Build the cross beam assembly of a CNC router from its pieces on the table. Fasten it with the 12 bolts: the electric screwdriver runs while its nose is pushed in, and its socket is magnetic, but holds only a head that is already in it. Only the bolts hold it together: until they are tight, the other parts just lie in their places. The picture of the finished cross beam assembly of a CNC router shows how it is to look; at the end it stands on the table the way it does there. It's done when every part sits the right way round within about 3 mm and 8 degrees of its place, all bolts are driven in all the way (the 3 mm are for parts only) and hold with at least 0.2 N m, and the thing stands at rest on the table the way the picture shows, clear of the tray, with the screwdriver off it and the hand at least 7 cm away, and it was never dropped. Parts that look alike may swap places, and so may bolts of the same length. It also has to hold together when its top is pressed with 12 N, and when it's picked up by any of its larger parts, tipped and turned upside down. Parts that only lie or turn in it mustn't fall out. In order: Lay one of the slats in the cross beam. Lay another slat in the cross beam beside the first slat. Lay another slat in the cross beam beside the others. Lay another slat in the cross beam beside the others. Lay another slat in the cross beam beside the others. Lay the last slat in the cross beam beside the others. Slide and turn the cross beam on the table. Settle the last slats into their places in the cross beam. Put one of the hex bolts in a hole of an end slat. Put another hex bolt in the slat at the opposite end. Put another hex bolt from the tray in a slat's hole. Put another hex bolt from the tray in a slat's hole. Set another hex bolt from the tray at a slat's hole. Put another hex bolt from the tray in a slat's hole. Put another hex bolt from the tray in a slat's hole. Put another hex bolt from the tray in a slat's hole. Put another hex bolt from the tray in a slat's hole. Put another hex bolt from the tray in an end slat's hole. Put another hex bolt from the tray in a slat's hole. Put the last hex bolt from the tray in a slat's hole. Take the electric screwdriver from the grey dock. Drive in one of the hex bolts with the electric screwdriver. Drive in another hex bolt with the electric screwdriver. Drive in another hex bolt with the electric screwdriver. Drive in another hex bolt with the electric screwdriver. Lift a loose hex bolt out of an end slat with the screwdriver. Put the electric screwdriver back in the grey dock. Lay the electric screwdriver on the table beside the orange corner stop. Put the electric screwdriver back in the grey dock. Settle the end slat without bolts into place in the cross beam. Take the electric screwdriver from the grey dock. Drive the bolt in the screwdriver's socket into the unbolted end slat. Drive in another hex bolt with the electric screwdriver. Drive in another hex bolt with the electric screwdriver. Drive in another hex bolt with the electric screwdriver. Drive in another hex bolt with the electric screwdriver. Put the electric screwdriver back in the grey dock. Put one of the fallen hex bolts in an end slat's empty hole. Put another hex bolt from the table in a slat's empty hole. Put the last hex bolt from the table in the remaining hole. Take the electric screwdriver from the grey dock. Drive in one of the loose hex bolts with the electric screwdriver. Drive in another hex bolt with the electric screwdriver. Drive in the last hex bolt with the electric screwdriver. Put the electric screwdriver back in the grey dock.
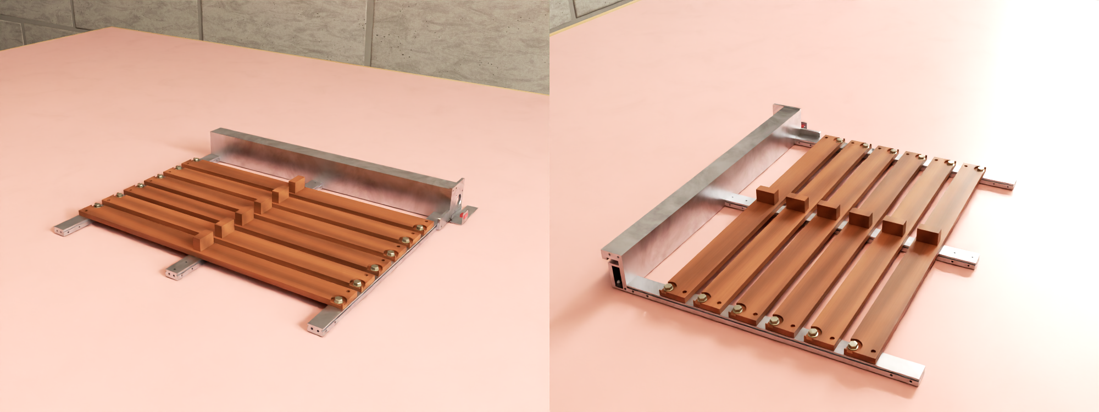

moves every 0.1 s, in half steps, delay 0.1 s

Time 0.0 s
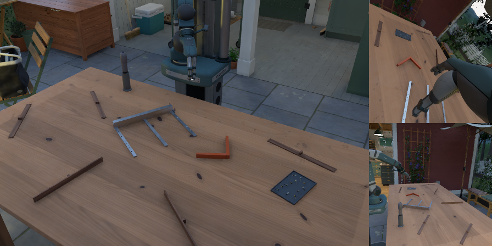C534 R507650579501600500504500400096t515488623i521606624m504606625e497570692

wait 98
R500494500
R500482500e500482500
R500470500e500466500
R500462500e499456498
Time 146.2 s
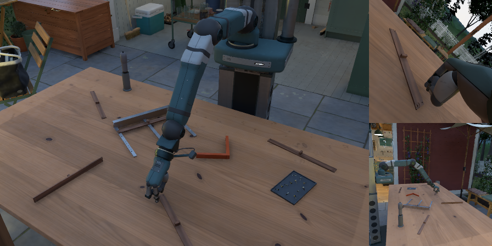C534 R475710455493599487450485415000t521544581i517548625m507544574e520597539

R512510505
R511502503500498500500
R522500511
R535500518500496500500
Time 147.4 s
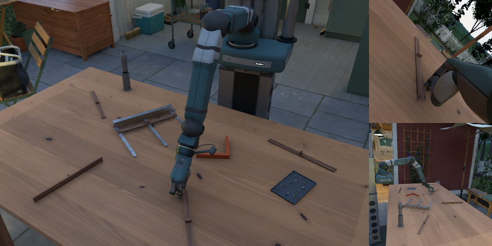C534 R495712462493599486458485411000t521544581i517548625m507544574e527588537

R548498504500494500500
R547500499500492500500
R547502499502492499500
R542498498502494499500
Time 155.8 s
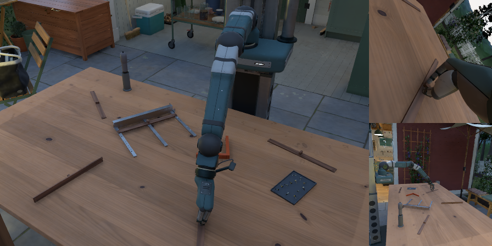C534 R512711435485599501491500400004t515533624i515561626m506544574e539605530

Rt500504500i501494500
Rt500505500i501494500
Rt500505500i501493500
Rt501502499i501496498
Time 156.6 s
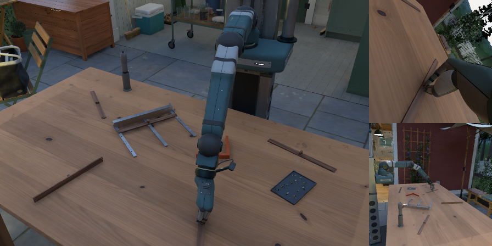C534 R512710435485599501491499400000t515538624i516556626m506544571e539604530

R501500502m500500497
R501498502m500500497
R500494500m500500497
R499486498t500508497m500500497
R500478500m500500497
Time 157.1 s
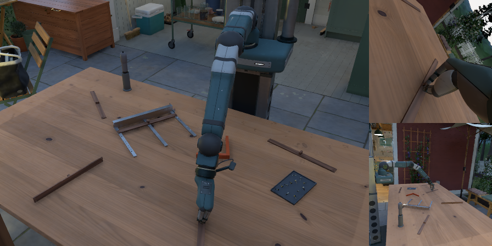C534 R512710435485599501491500400000t515538624i517556626m506544568e539604530

R500470500m500500497
R499462498m500500497
R499460498t501508498m500501498
R500462500i501491497m500501498
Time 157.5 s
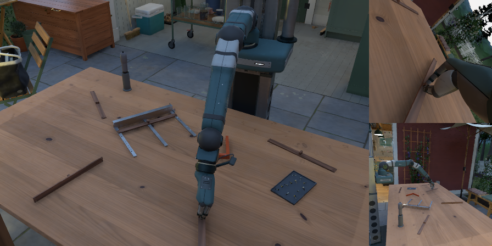C534 R512704435485599501491500400000t515538624i517556626m506544564e539598531

R500470500
R499478498
R498488501
hold
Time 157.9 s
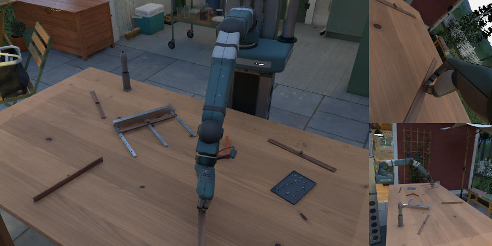C534 R512697434485599501491500400000t515538624i516556626m506545562e539593532

hold
hold
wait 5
Rt502508497
hold
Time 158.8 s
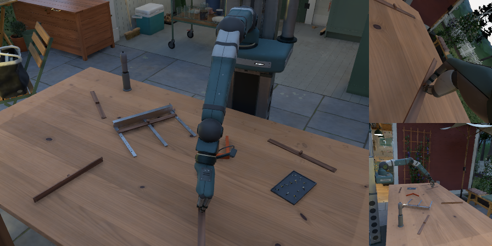C534 R512697435485599501491500400000t515538624i516556626m506545562e539593532

hold
hold
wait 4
R500494500
R500476500
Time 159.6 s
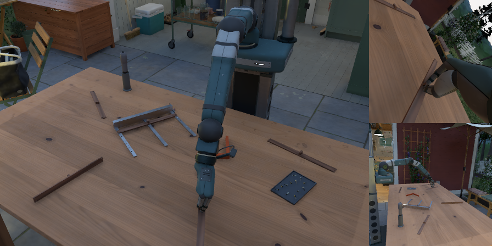C534 R512697435485599501491500400000t516537624i516556626m506545562e539592532

R493458504
R472450520500506500500
R448452535500510500500
R429472545500514500500
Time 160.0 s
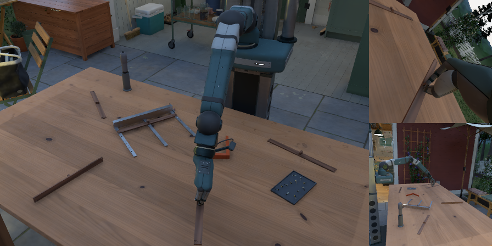C534 R509689436485599501489499401000t516537624i516556626m506545562e538586534

R418490554500516500500
R417500561500516500500
R418500567500516500500
R423500571502518499500
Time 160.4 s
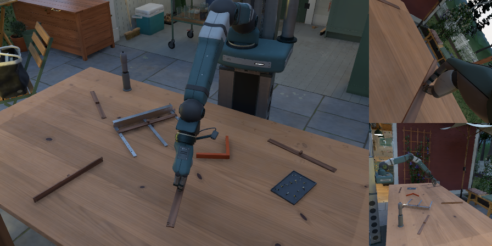C534 R493685447485599502478499402000t516537624i516556626m506545562e531578539

R425498572500518500500
R426502574500518500500
R426502574500518500500
R428502577500518500500
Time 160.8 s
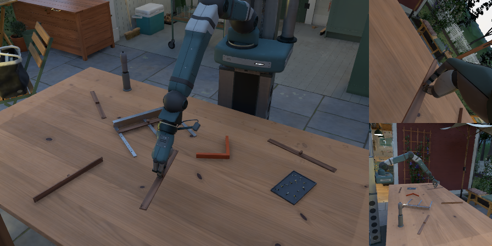C534 R477685463487599503466499406000t516537624i516555626m506545562e523573545

R432500580500518500500
R435498583500518500500
R438496583500516500500
R439496585500518500500
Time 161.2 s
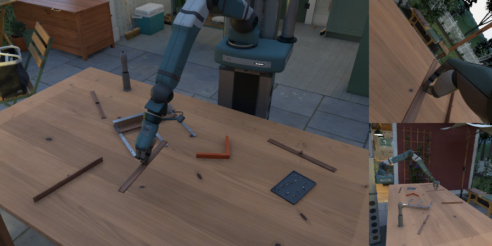C534 R463686480487599504453498412000t516537624i516555626m506545562e516569552

R443498588500518500500
R445500591500518500500
R447502595500518500500
R451500595500520500500
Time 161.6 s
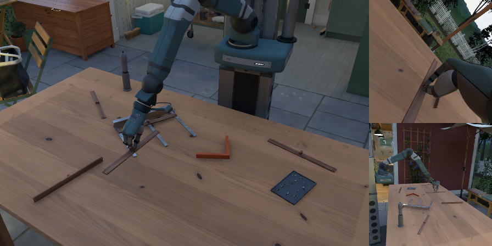C534 R451685498488599506442498419000t516537624i516555626m506545562e510565560

R455500594500520500500
R459500597500518500500
R462500598500518500500
R465502600500520500500
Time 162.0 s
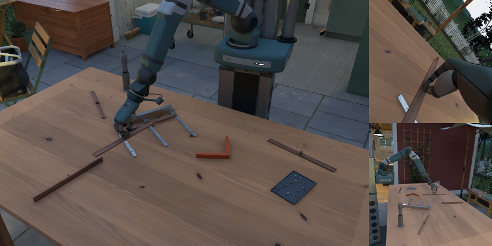C534 R441685519489599507430497428000t516537624i516555626m506545562e505561569

R469502603500520500500
R474500603500520500500
R478500603500520500500
R483500603500520500500
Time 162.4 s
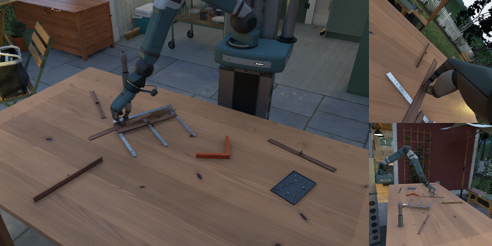C534 R435686540490599508420497440000t516537624i516555626m506545562e501559579

R488502604500520500500
R493502609500520500500
R497500608500520500500
R503498607500520500500
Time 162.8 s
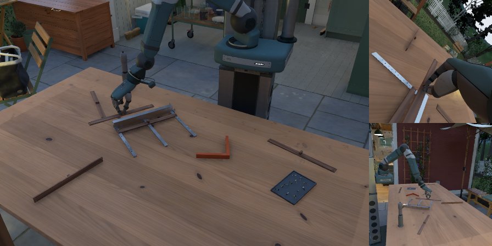C534 R433686562492599508412497452000t516537624i516555626m506545562e499556589

R507500601502520499500
R509512588502516499500
R507526569500514500500
R505540543500508500500
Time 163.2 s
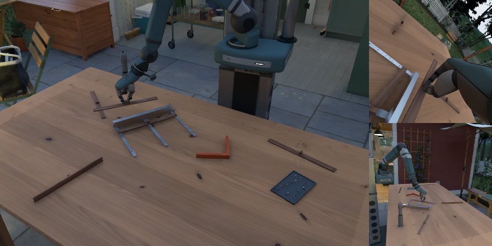C534 R434687583493599509406497465000t516537624i516555626m506545562e498554599

R502544521
R500528509
R500508504500500500500t501508498
hold
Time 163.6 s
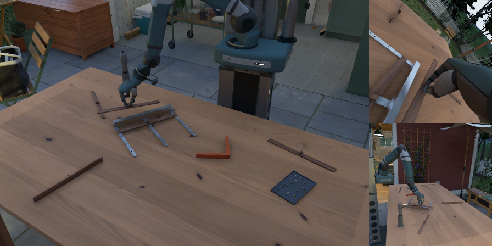C534 R435695589493599510405497469000t516537624i516555626m506545562e493559601

hold
R500500500500500500500
B498500500
B489500500
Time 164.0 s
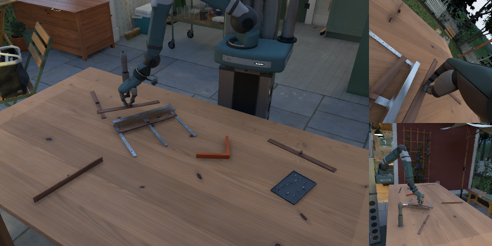C534 R435695589493599510405497469000t516537624i516555626m506545562e493559601

B476500500
B463500499
R501498506 B453500498
B445500498
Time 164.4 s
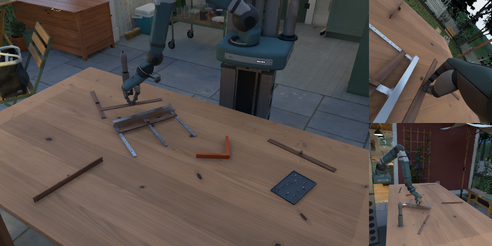C534 R439695597493599510405497469000t516537624i516555626m506545562e497559609

B440500499
B438500499
R502498499 B439500499
B444500500
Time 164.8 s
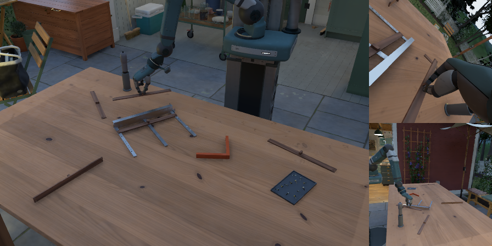C534 R449695621493599510405497469000t516537624i516555626m506545562e507559633

B451500500
B461500500
B472500500
B486500500
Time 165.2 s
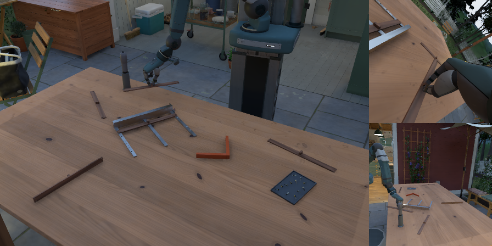C534 R458694641493599510405497469000t516537624i516555626m506545562e516559652

R499502494 B500500505
R502502483500498500500 B513500516
R507502467500494500500 B524501532
R515500451500490500500 B534502546
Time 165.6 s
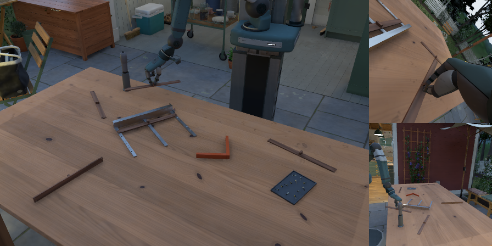C534 R459694639493599509406496467000t516537624i516555626m506545562e517559652

R519500447502488499500 B544503557
R517500452502488499500 B551503563
R516500462500492500500 B556504569
R515500474498494501500 B558504572
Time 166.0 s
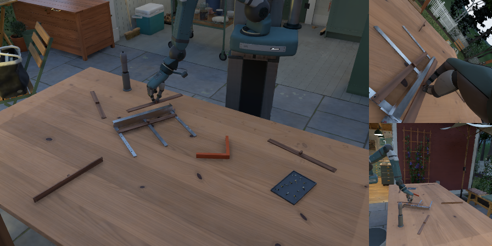C534 R466695591491599508416497445000t516537624i516555626m506545562e519559618

R513498482t501509497 B557504571
R505500493500498500500 B554504567
R498500505500500500500 B549503561
R490498515500504500500 B542503551
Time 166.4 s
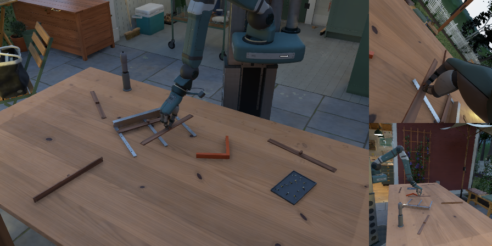C534 R484695538489599505433497426000t516538624i516555626m506545562e528559577

R480498522500506500500 B533502540
R473498530500508500500 B522501525
R464498538498512501500 B510501511
R460498540498512501500
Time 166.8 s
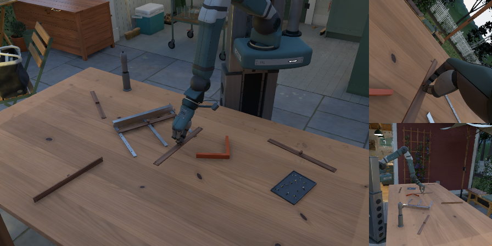C534 R494695516489599505439497421000t516538624i516555626m506545562e535559558

R466498534500510500500
R481500519
R490502507500502500500
R496500505500502500500
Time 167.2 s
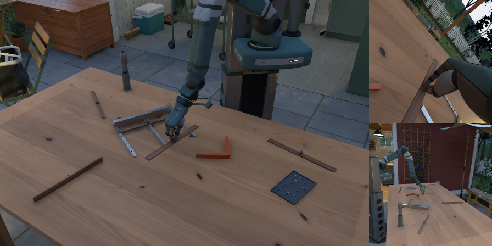C534 R488694521489599505434497425000t516538624i516555626m506545562e532559561

hold
R499500503
hold
R498500501
R500500500
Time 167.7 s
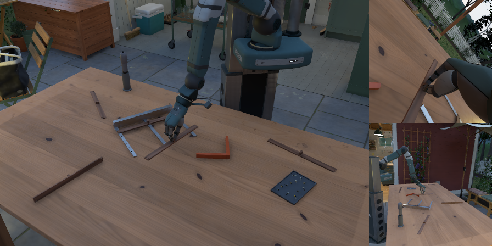C534 R487695522489599505433496426000t516538624i516555626m506545562e531559562

hold
R499492503
R495474507500502500500t500508497
R482466521500506500500
R466474546500512500500
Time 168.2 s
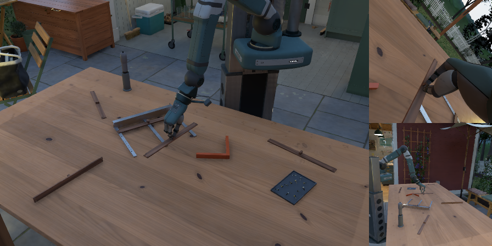C534 R486690524489599505432496427000t515538624i516555626m506545562e532556564

R454486566500518500500
R448496576500520500500
R446500581500522500500
R449500587500522500500
